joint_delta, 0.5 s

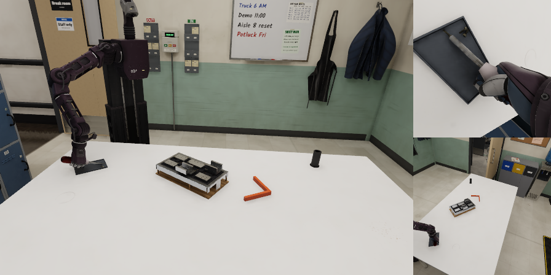R joints 50 68 -104 78 59 -42 31, 310 -468 18, -58 -24 -78, 82 -13 -56, 0, tips 30 53 86, 17 29 60, 5 28 60, -7 24 56, -18 24 54. Torso joints 772. Base. Camera 1539 -703 671, -68 61 -41, 66 75 2

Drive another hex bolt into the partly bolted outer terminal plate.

R512479498466541498397500t499502499i502509486m500510491r499511489l500510484 B500500500
